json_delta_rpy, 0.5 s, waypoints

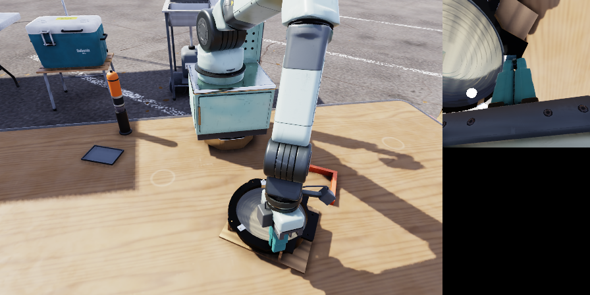R 513 6 67, 11 3 -99, 99 7 12, 6. Camera 814 -186 591, -77 16 -62, 18 98 2

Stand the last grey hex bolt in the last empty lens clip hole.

{"arm": {"position": {"x": -9.1, "y": 7.4, "z": -0.1}, "rotation": {"roll": 0.2, "pitch": 0.5, "yaw": -64.4}, "grip": 0.00}}
